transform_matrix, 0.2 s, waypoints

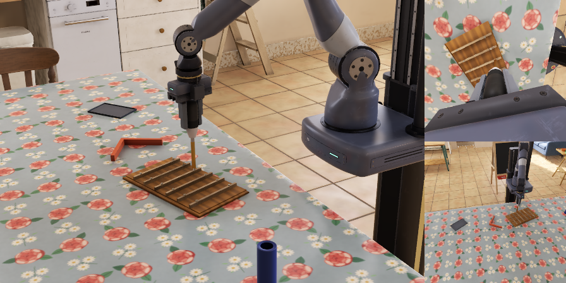R 479 -142 160, 0 -1 -100, -98 -19 0, 36. Base. Camera 1099 1287 773, -39 -83 -40, -90 44 -3
matrix: 0.186 -0.983 -0.001 0.479 -0.982 -0.186 -0.010 -0.142 0.010 0.003 -1.000 0.160; gripper: 0.036
base: 0.000 0.000 0.000

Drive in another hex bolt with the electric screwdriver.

matrix: 0.186 -0.983 0.000 0.479 -0.982 -0.186 -0.010 -0.142 0.010 0.002 -1.000 0.154; gripper: 0.000
base: 0.001 0.000 0.000
